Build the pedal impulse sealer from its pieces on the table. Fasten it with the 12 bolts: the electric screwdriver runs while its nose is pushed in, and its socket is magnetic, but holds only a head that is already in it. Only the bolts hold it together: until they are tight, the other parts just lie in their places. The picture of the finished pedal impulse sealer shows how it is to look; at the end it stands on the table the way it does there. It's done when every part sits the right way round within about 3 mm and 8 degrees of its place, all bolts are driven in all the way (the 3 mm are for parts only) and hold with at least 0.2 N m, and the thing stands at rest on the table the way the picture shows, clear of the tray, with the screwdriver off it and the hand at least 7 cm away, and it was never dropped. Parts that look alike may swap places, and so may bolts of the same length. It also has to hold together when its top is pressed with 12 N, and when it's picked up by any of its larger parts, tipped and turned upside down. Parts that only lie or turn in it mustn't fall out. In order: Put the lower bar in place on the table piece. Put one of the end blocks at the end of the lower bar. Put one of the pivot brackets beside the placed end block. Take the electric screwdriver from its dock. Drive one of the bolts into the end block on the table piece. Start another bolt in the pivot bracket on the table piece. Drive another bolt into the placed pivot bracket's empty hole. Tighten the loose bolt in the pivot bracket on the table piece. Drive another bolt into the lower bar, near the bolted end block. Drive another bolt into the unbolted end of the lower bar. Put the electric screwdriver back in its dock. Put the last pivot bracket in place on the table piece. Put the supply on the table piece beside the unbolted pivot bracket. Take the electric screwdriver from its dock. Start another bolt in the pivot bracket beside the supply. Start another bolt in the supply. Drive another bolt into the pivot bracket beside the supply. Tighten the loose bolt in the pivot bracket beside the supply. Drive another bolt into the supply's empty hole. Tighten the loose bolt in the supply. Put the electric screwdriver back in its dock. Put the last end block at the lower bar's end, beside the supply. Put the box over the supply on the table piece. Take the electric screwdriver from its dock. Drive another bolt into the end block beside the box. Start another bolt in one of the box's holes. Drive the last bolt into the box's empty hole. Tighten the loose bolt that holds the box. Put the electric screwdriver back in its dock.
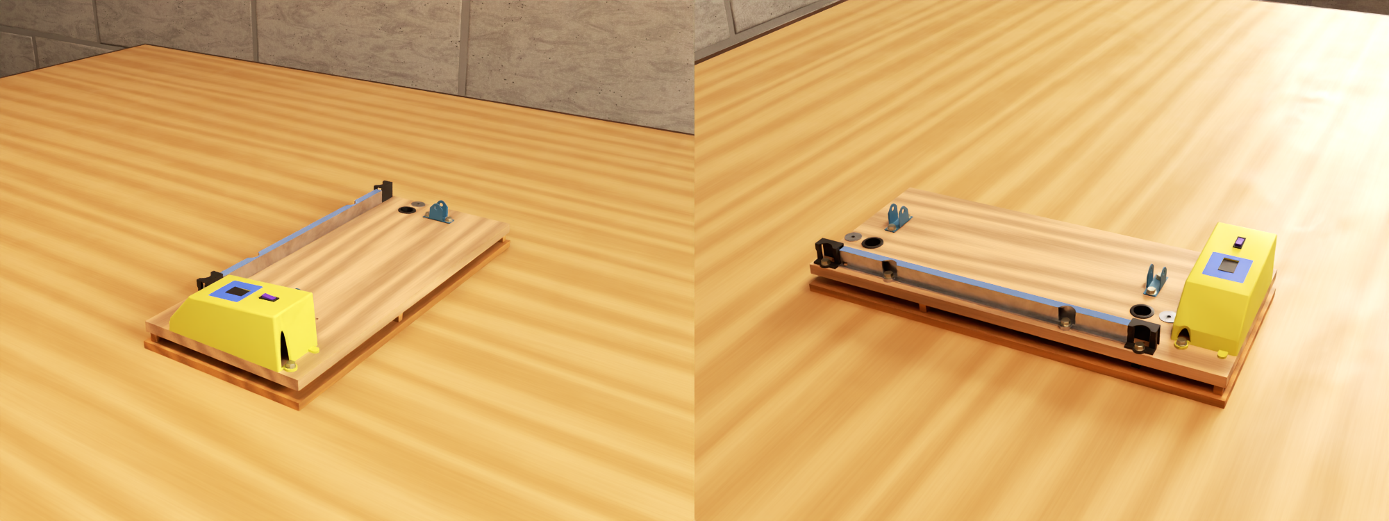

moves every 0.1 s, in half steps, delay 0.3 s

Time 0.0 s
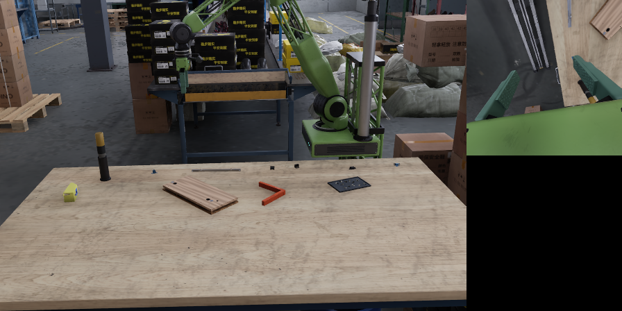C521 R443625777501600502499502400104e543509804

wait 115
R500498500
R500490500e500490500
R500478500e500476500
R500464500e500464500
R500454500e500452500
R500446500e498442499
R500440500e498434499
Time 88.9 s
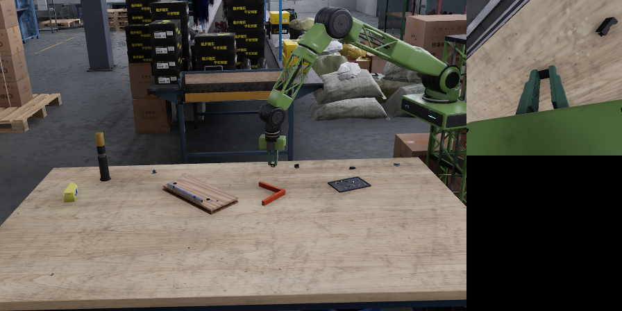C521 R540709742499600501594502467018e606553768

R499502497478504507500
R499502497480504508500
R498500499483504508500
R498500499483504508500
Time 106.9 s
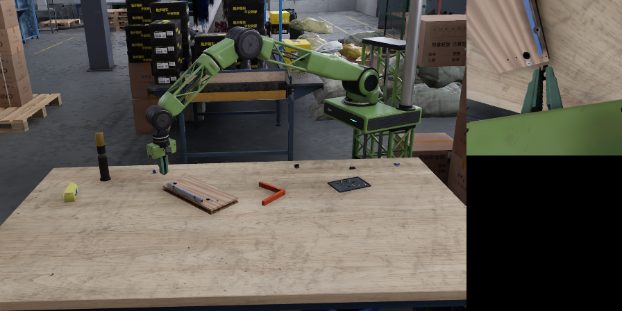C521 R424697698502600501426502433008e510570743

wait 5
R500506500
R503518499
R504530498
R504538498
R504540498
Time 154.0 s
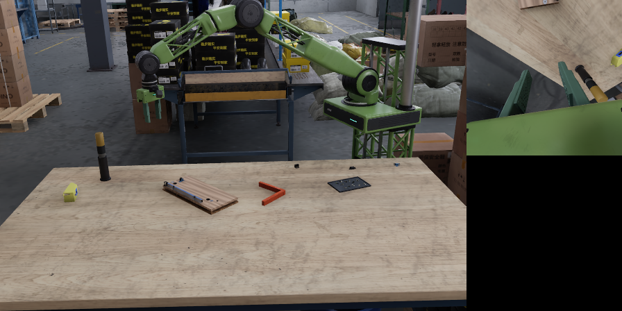C521 R412648729502600502436502424050e514542766

B502499500
B510496500
B523491500
B535486500
B544482500
B551479500
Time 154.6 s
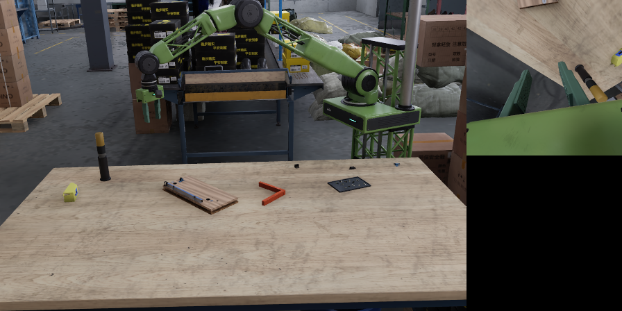C521 R408647729501600502435502424050e509542766

B556478499
B557477499
B555478500
B550480500
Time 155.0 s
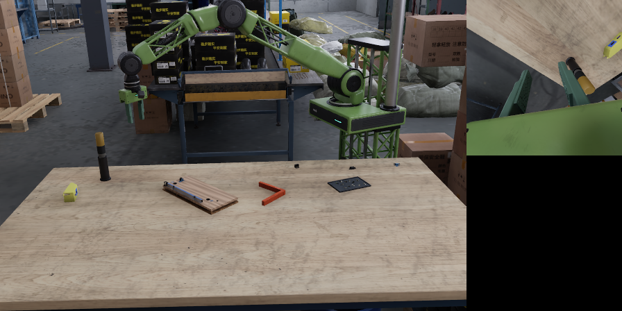C521 R384648730501600502435502424050e485542767

R501500498 B542482500
B533487500
B522492500
B510496500
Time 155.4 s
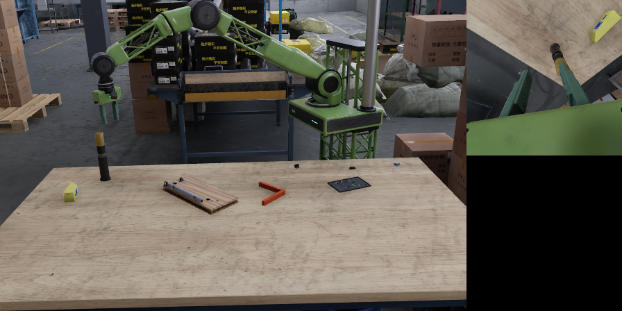C521 R362648730502600502435502424050e461542767

hold
hold
hold
hold
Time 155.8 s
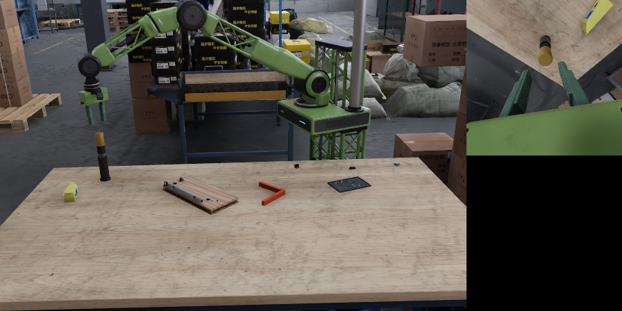C521 R353648731502600502435502424050e454542767

hold
hold
hold
hold
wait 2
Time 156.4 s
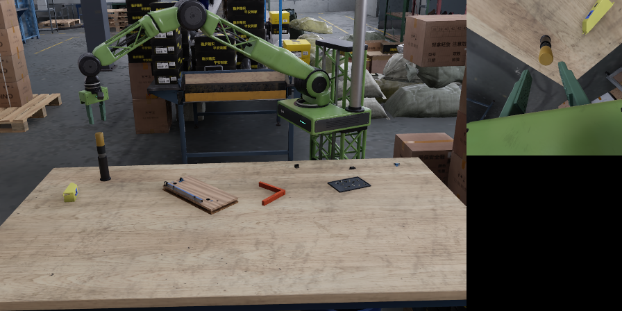C521 R353648731501600502435502424050e455542767

hold
R500506500
R501516498
R499526497
R499532497
R499530497
R499522497
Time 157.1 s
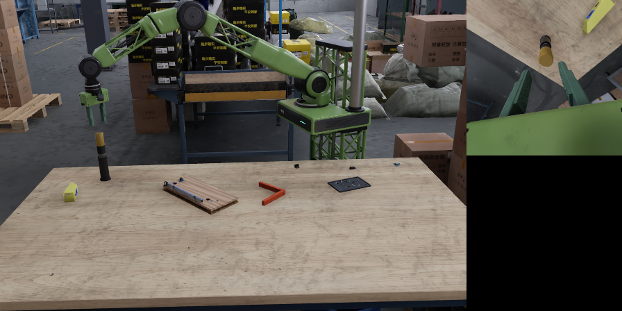C521 R353651730502600502435502424050e454543767

R500514500
hold
hold
hold
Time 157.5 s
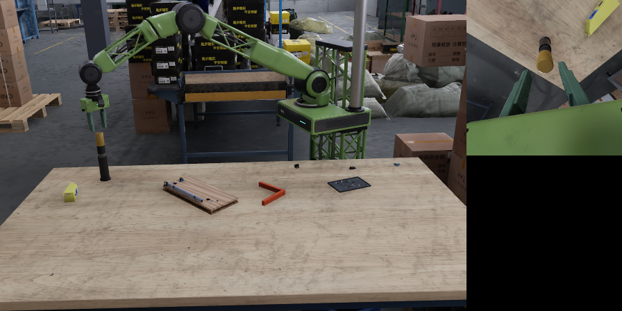C521 R353656730502600502435502424050e453546766

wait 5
R500500500500500500494
R498510499
R498520499
R497536498
R499546497
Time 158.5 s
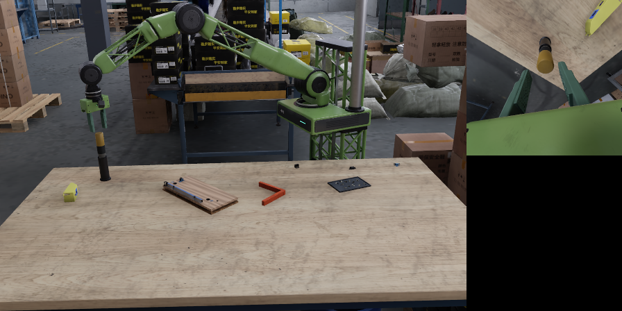C521 R353656730501600502435502424044e452546766

R499554497
R501556498
R502554501
R502546501
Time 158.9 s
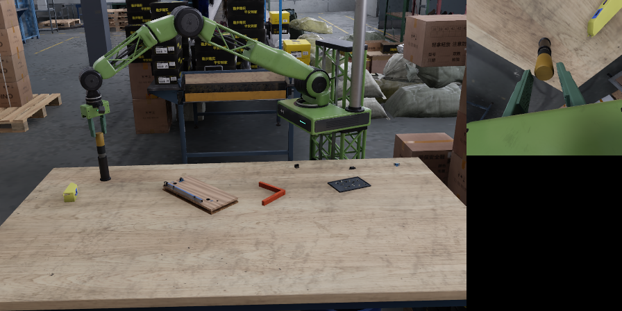C521 R353665730502600502435502424044e450551765

R500536500
R498530499
R499524502
R499516502
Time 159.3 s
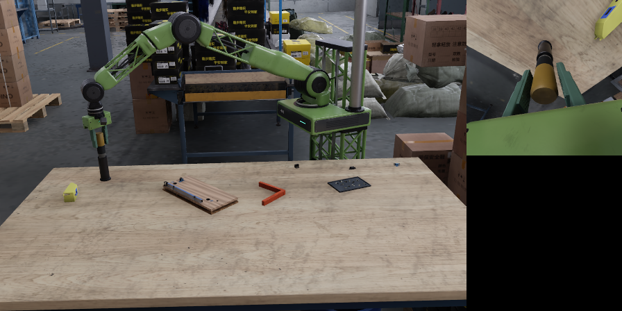C521 R353676730502600502435502424044e448556764

R500508500
hold
hold
hold
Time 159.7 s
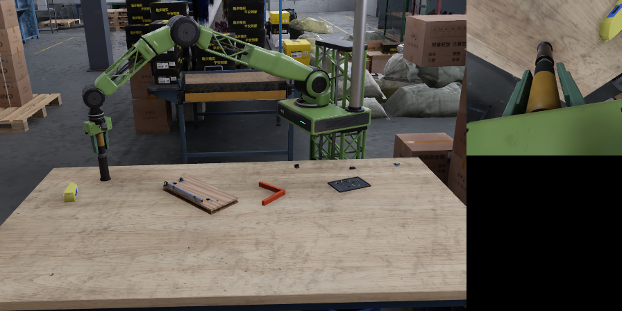C521 R353681730502600502435502424044e447558764

hold
R500500500500500500479
hold
hold
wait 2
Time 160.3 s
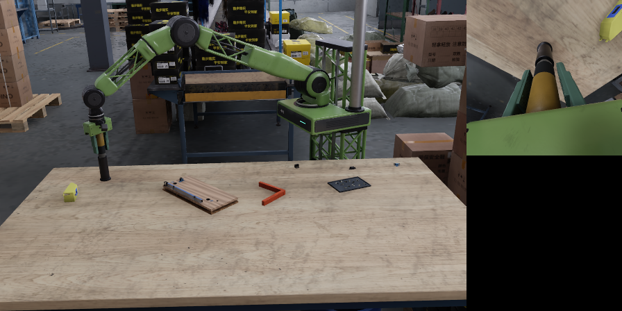C521 R353681730501600502435502424034e447558764

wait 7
R500490500
R499474502
R500446500
R500422500
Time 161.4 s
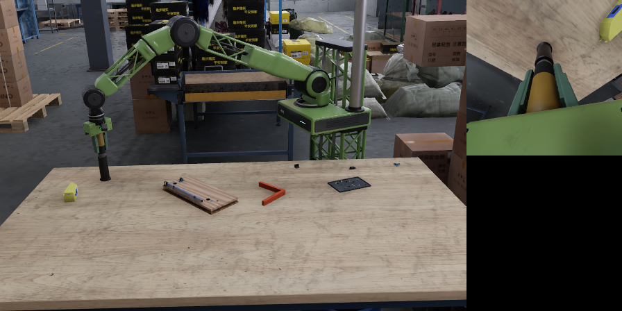C521 R353681730502600502435502424034e447558764

R500406500
R499398502
R510404507
R525422517
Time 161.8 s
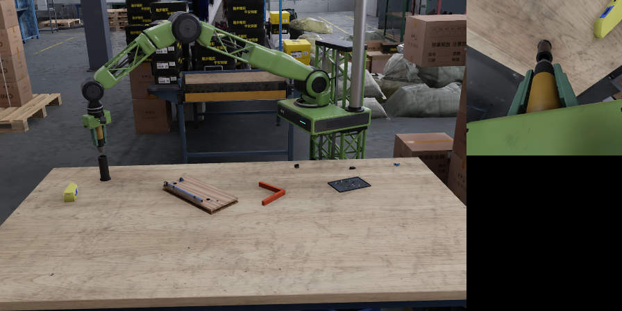C521 R353668730501600502435502424034e450550765

R538450526
R546478532
R541496528
R533498523
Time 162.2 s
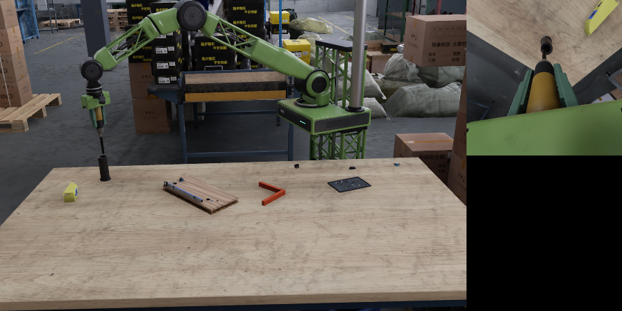C521 R356649732501600502435502424034e457537769

R520498514
hold
hold
hold
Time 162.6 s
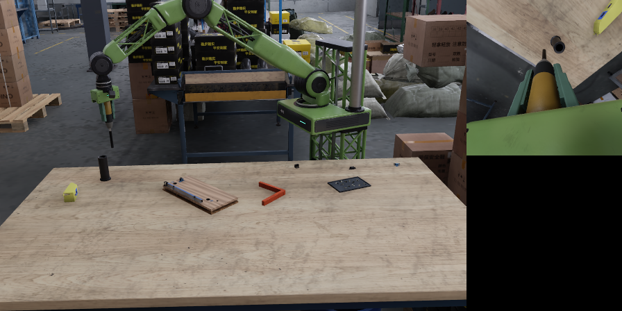C521 R364648738501600501435502424034e461530772

hold
hold
hold
hold
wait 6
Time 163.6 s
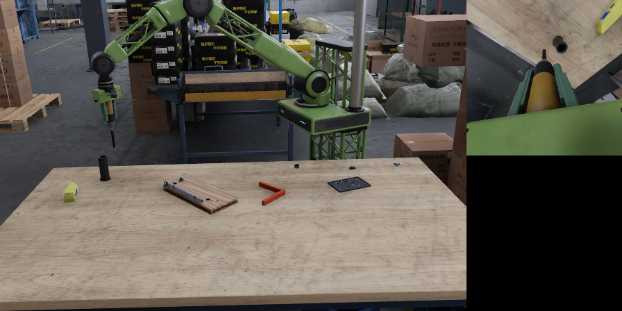C521 R365648738502600502435502424034e461530772

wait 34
R503496499
R511488498
R522496493500502500500
R540526488500506500500
R552558484500508500500
R553568483500510500500
R547562484500510500500
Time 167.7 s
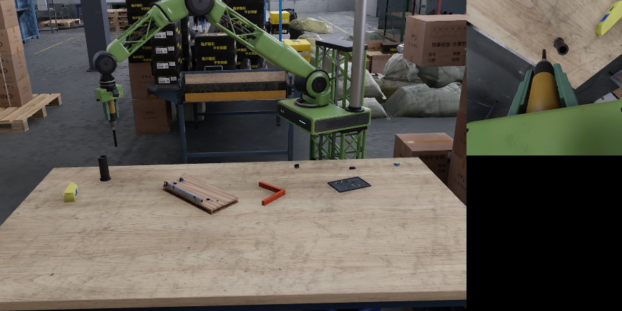C521 R370650737501600501434502425034e464527771

R540554488500510500500
R531542490500508500500
R523528491
R516518494500502500500
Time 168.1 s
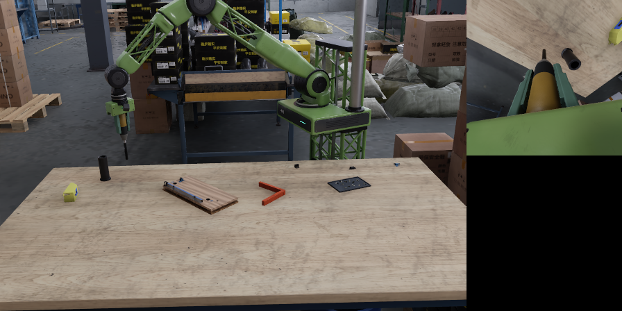C521 R380664733501600501428502430034e465528767

R508506498
hold
hold
hold
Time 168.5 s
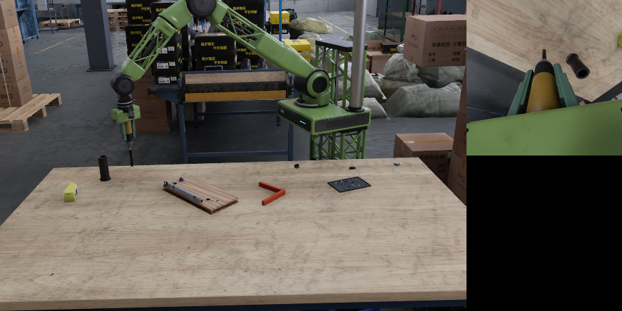C521 R384669732501600501427502432034e465529765

hold
B500500501
B501499504
B503499509
B505498513
B507497517
B509497521
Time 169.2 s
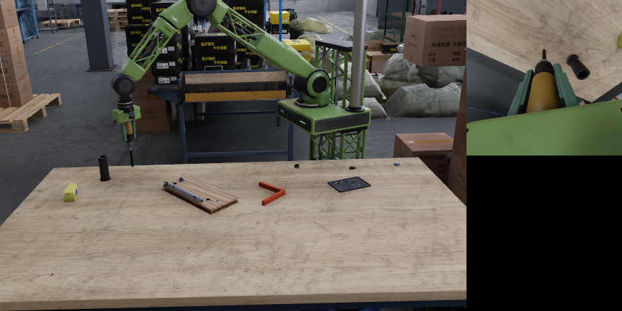C521 R384669730501600501427502431034e465529763

B510495525
B512494529
B515493533
B517491538
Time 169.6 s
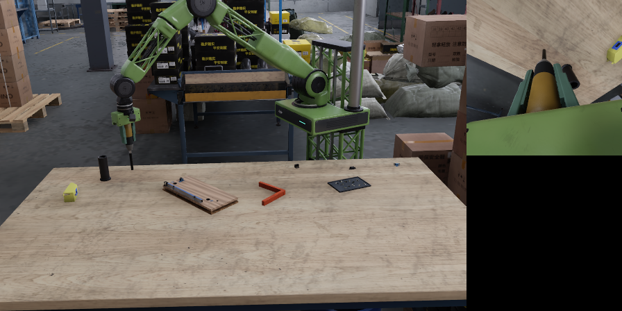C521 R387669715501600501432502426034e465529754

B518490541
B520488544
B523485548
B526482551
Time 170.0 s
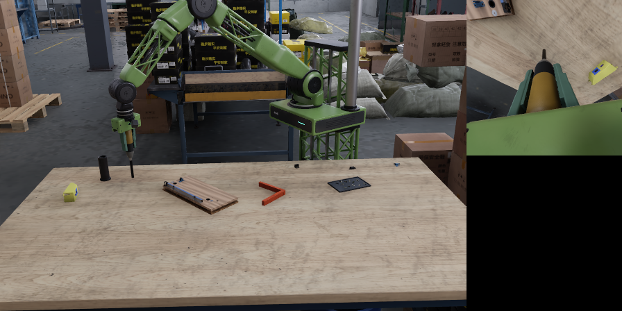C521 R393669692501600501441502419034e466529739

B527479554
B529476557
B531473560
B532469563
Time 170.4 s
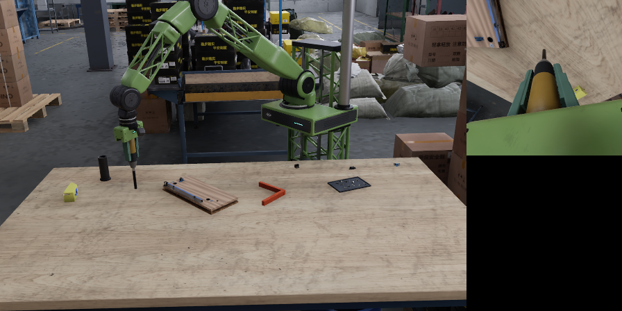C521 R401669666500600502452502412034e467529720

B533465565
B533461568
B533457570
B532452571
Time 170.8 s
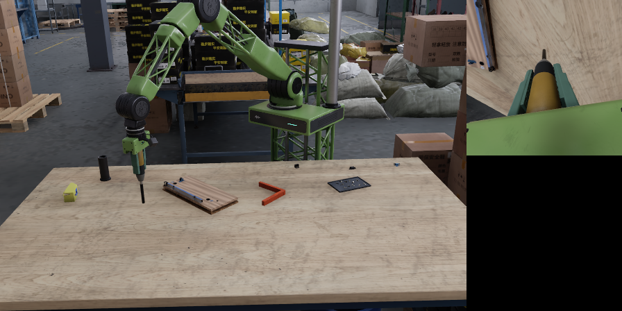C521 R417669631500600502472502404034e470529700

B531448573
B530444575
B527440576
B525437577
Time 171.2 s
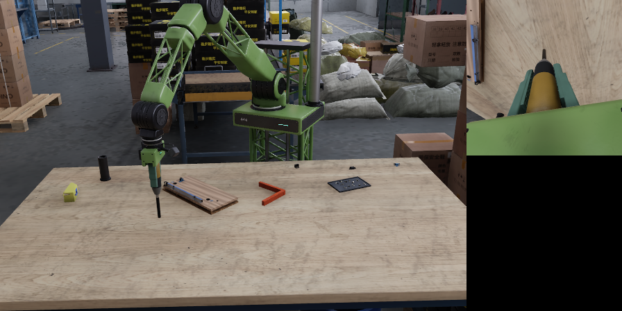C521 R438669604500600502494502400034e474529684

B521434577
B517432578
B514431578
B509430578
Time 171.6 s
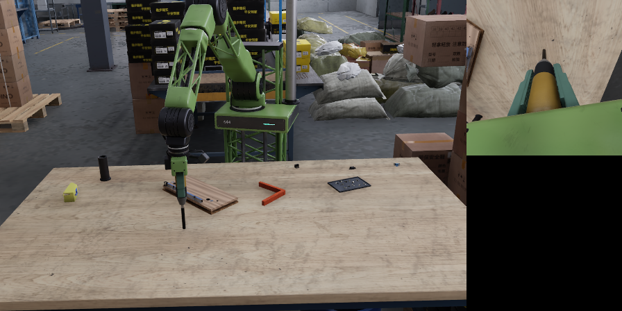C521 R460669588499600502515502401034e479529673

B505430578
B501430578
B496432577
B492434577
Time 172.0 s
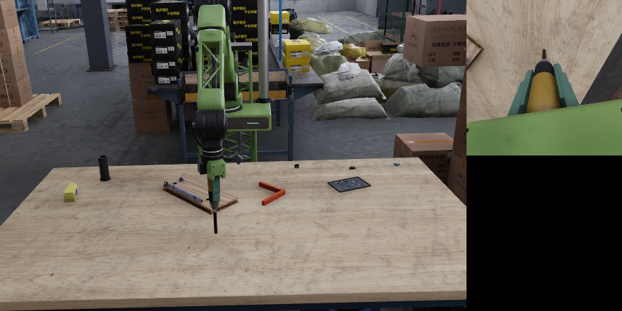C521 R487669584499600501538502407034e485529671

B489436576
B486439574
B483443572
B481447570
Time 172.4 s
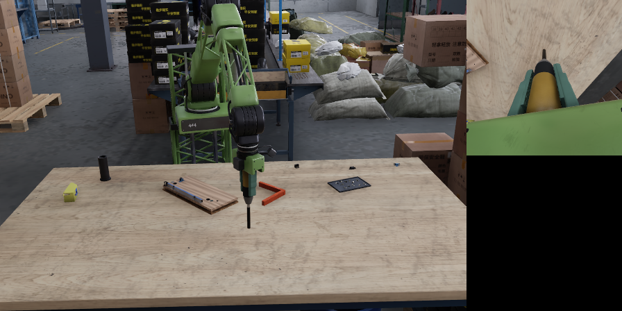C521 R517669595499600501561502421034e492529678

B479451569
B478455567
B478459564
B477464561
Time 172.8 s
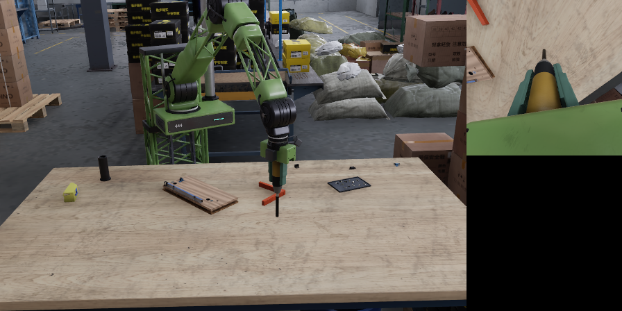C521 R538669613498600501575502434034e498529692

B477468559
B478471556
B479475553
B480478550
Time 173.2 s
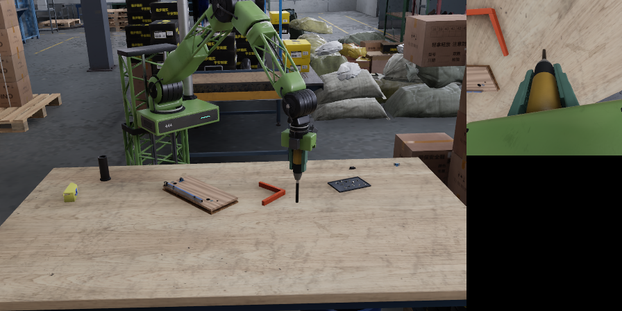C521 R559669643498600500588502452034e502529710

B482481546
B483485543
B485488539
B487489535
